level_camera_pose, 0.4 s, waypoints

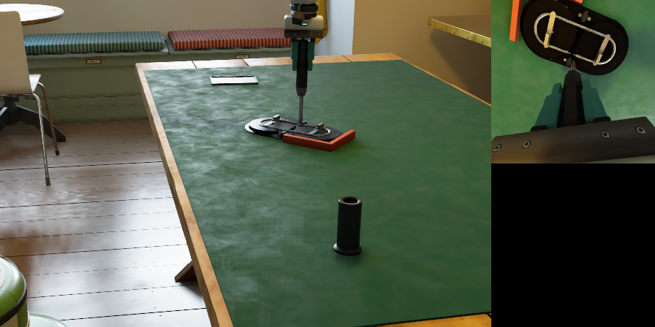R 144 414 1876, 0 100 -1, -100 0 5, 28. Base. Camera 578, 0 34 94, 100 0 0
R536603719500600499400500505028 B500500500

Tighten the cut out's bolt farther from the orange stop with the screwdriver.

R536604719500600499400500505000
